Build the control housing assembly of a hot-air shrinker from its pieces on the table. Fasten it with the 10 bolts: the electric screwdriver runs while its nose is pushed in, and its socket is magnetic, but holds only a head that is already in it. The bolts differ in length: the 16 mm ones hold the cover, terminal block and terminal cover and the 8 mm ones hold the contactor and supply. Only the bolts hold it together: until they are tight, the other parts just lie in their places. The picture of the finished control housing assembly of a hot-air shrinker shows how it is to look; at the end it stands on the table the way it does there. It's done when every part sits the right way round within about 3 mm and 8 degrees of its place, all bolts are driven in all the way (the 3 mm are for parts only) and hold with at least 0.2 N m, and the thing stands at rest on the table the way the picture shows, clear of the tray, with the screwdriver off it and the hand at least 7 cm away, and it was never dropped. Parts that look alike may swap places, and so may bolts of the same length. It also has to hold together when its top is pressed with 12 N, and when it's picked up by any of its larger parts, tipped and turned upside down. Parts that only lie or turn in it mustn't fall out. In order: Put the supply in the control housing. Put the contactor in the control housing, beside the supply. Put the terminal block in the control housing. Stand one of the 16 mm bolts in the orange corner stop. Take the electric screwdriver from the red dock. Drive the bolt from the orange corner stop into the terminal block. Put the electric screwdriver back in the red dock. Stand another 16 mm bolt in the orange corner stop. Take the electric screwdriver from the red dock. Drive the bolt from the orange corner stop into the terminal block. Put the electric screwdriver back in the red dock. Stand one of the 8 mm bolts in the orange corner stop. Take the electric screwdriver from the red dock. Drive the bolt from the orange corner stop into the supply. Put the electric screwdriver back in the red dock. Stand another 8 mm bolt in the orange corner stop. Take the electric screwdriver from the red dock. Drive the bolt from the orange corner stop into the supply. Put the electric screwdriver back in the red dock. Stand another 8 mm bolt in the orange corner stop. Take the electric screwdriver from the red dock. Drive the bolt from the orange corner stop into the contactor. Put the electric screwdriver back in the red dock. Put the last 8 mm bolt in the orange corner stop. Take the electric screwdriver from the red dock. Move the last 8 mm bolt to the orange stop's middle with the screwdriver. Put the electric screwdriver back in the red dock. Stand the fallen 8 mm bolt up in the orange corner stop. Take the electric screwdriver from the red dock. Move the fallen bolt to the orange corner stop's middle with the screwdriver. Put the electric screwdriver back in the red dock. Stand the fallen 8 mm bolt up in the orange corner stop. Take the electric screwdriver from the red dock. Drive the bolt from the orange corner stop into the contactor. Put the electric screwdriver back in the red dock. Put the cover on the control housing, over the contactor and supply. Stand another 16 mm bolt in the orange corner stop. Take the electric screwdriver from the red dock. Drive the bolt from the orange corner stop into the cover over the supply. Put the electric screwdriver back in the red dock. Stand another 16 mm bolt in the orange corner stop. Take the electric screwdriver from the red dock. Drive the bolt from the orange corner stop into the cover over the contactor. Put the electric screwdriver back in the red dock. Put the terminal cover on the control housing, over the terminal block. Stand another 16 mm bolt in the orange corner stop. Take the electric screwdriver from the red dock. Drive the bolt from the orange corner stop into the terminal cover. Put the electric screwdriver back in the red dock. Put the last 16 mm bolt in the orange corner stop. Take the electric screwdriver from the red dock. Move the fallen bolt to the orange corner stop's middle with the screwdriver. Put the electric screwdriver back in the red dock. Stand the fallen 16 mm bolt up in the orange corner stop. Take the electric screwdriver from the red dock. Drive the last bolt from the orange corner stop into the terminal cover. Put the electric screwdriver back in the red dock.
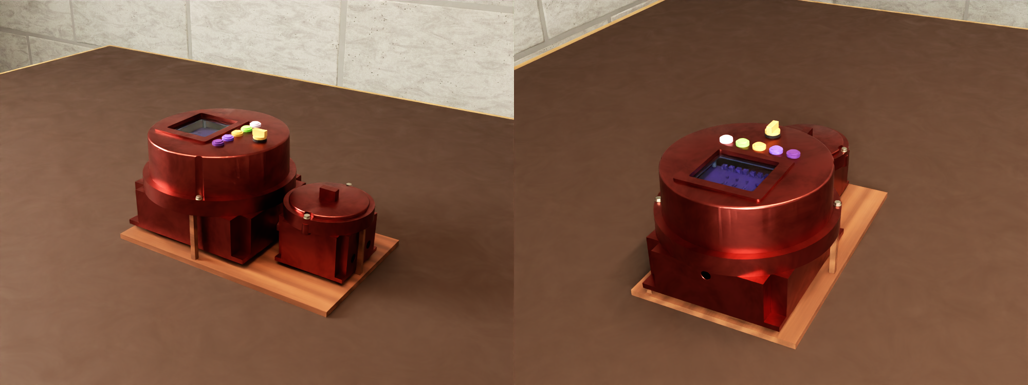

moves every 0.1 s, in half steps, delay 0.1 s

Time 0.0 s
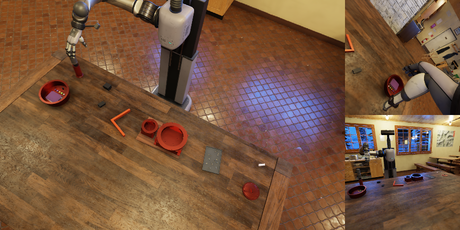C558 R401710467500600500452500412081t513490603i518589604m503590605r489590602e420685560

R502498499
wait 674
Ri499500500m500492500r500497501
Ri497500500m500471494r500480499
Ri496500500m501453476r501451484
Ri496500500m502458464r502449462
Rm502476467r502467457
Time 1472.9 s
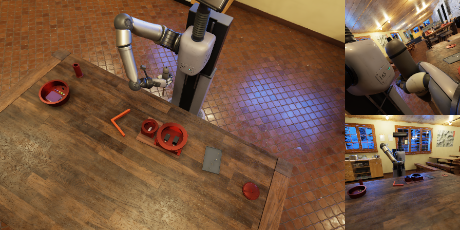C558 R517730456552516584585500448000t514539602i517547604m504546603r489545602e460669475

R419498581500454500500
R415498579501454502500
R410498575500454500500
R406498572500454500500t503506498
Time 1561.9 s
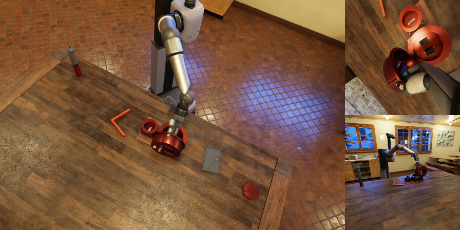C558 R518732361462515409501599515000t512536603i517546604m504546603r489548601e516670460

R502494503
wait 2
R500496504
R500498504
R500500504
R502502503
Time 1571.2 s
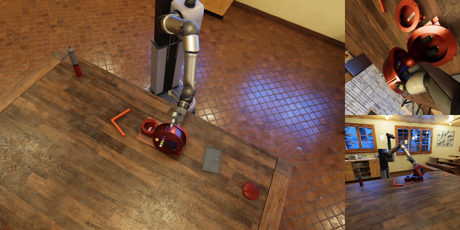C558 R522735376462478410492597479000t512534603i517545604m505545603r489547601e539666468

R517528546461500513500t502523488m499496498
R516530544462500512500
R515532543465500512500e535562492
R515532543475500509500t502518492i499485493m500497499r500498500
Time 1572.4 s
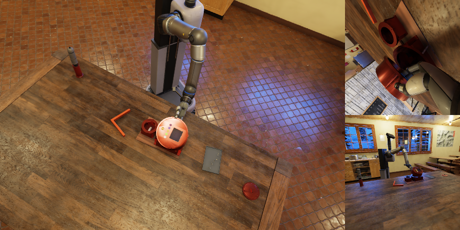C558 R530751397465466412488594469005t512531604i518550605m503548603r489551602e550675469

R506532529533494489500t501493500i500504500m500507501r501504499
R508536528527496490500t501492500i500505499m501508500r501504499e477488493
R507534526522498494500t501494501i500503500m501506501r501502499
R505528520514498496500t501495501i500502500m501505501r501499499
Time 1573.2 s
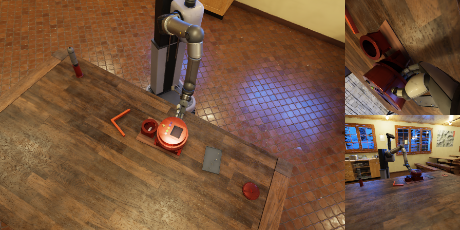C558 R532762404468493406498600493029t513520604i518562605m504562605r490561602e545671467

Rt503525490i500484495m500491497r500497499
Rt501512496i500490498m500495499
Rt500502500i499494499r500499500
Rt499497502i499497500m500498500
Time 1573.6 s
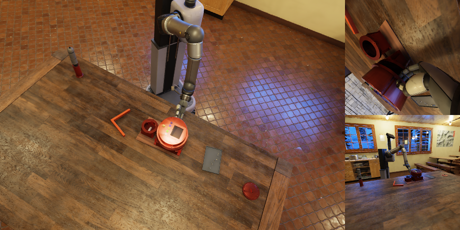C558 R532762404468493406498600493004t514538600i518555604m504556604r490558601e545671467

Rt499494502i500498500m500499500r500501501
Rt499493502i500499500
Rm500499500
Rt500496502i500499500
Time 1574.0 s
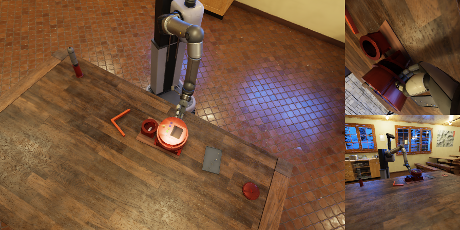C558 R532762404468493406498600493009t513534602i518555605m504556605r490559602e545671467

Rt500490502i500501500m500501500r500498500
Rm500501501
Ri500501500
hold
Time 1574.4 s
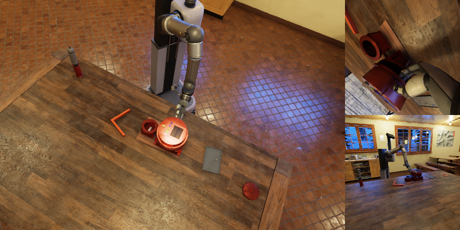C558 R532762404468493406498600493020t513525604i518557605m504558605r490558602e545671467

hold
Rm499498499
Ri500498500r499499500
hold
Rm500497499
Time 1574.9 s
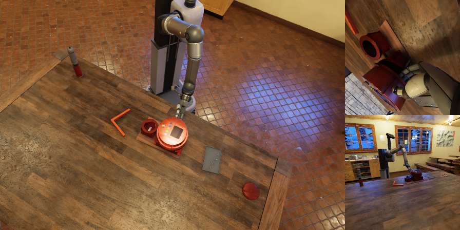C558 R532762404468493406498600493023t513522604i518558605m503558605r489558602e545671467

Ri500498500
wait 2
Ri500498499m501497499
hold
R500500504i500498499
R500508507497500499500
R501516509494500501500i500498500
R501520509492500503500m500497500r501500500
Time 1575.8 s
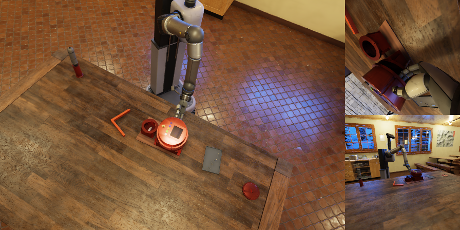C558 R531763404468493406498600493022t513522604i518557605m504557605r489557602e545672467

R504522510
R502520511494500501500
R502518511498500501500
R502514511508500497500
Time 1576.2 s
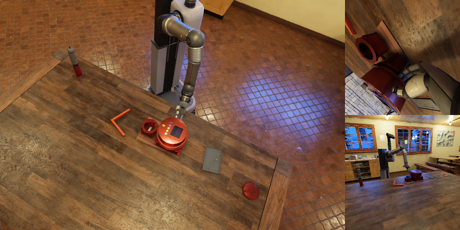C558 R532767405468489406496599489022t513522604i518557605m504556606r490557602e547677466

R503508508517500494500m500499499
R503504508524500492500i501500500m500501499
R503500508525500491500i500501500r500501500
R503498508527500490500m500501499
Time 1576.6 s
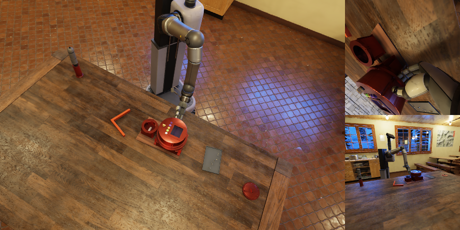C558 R532770406468497405499600497021t513522604i518556605m504556605r490557602e546676466

R503498508528500492500t500499500i500501500m500501500
R503498505528500492500
R502498503522500494500
R502498503513500494500
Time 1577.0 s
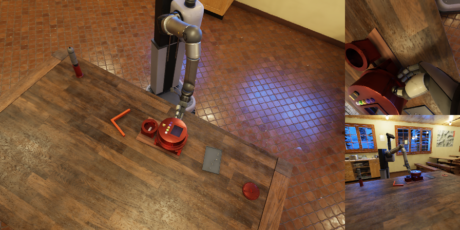C558 R532770407468515406505599514023t513521604i518557605m504557605r490558602e542670466

hold
R501498502
hold
hold
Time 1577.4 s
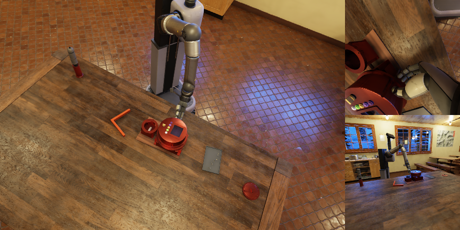C558 R532771408469521407507598520024t513521604i518557605m504557605r490558602e541669467

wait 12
Rt500500501
hold
hold
hold
Rt500499500
hold
hold
Rt500499499
hold
R503496508
R503492520501498502500i500499500r500499500
R499488522507492500500t500503499i499498499
R492486517516484499500t501509499i499495499m500499500r500498500
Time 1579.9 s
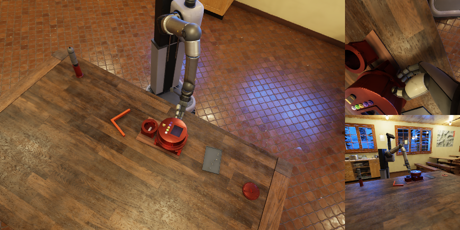C558 R533770409469521407507598520024t513521604i518557605m504557605r490558602e541668467

R482486509524476497500t501515496i499492498m500496499
R477488505528472496500t502522492i500488496m500494498r500498500
R475488501530470495500t502517494i500490497m500494498
R477488500531470497500t501509497m500496499r500497500
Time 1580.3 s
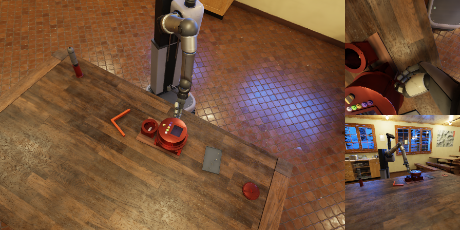C558 R531768411481533408505594533004t514535601i517549603m504554604r490556602e535662468

R477488500529472498500t500502500i500497499m500498500
R478488499529472498500t500501500i500496499
R482490497524476497500t499486505i500505502m500503502
R485492495518482498500t499487505
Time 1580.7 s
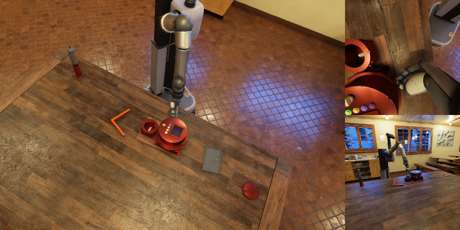C558 R527767411498550414500586550000t514539600i518547603m504550603r490553602e529659469

R491494496511490498500i500505502m500502502
hold
hold
hold
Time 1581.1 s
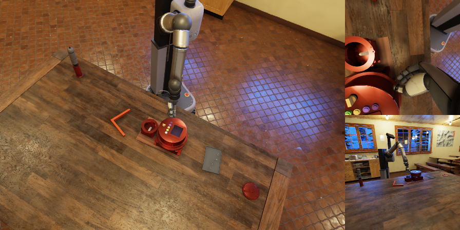C558 R525767410506558419496582557013t513527605i518552605m504553605r490553602e528658469

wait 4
R502498499
R503498498
R504498495
hold
R502498496
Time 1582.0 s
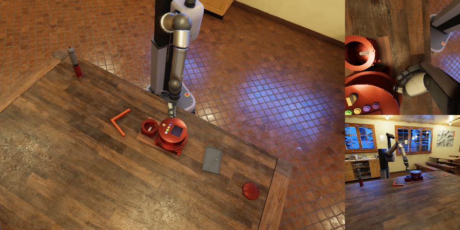C558 R525767409506558418496582557014t513526605i518553605m504553605r490553602e528658469

R502498496
R502498496
R501498494
R501498494t500498500
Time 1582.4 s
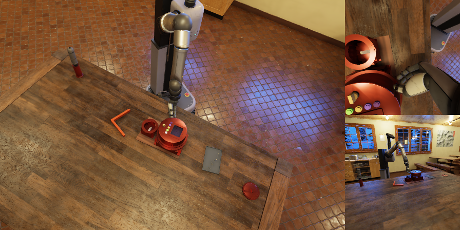C558 R526766408506557418496582557012t513528604i518553605m504553605r490553602e529659469

R503498493
R504498495t500497500
R504498495
Rt499496501
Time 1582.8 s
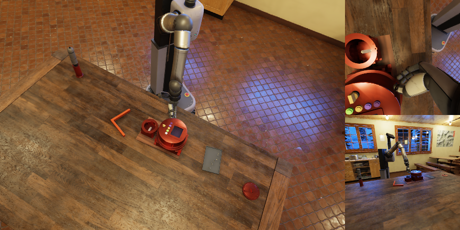C558 R526766407506558418496582557012t513528604i518553605m504553605r490553602e529659469

R503498498
hold
hold
hold
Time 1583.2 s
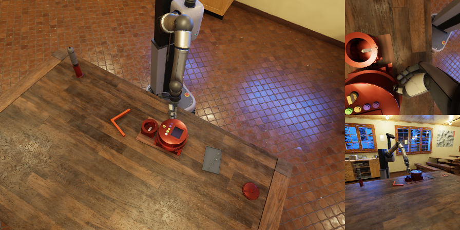C558 R526766407506557418496582557015t512525605i518553605m504553605r490553602e530659468

hold
hold
hold
Rt500499500
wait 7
Rt500499501
hold
hold
hold
hold
hold
hold
Rt500498500
hold
hold
hold
hold
hold
hold
R502498499
R501500497
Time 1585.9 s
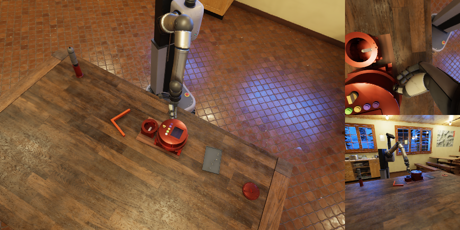C558 R526766407506558418496582557014t513526605i518553605m504553605r490553602e530659468

R500500496t500498500
R500500496t500499500
R500498496
R500498496500498500500
